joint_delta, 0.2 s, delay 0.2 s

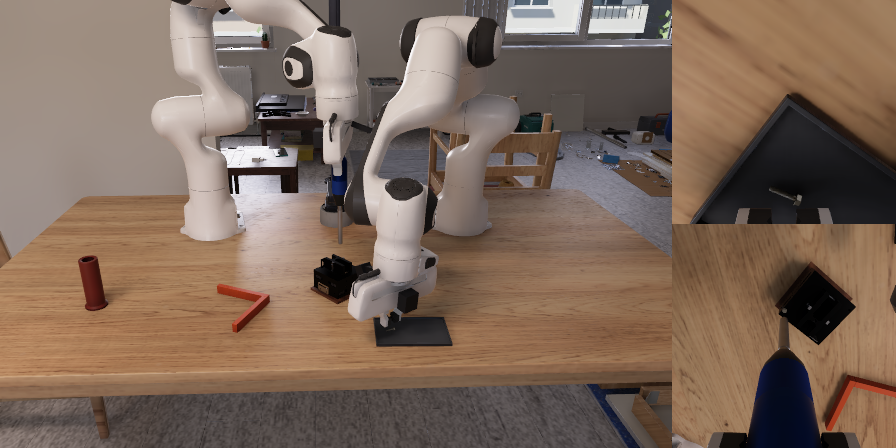R joints 18 -10 28 136 9 53 -39, 380 -5 287, -3 3 -100, 98 -17 -3, 34. L joints 29 37 -3 113 10 32 53, 596 89 34, -5 -4 -100, -57 82 -1, 11. Camera 1541 -49 631, -92 3 -38, 3 100 0

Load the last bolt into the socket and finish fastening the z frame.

R500499500499500501500466 L460501542496408502256500
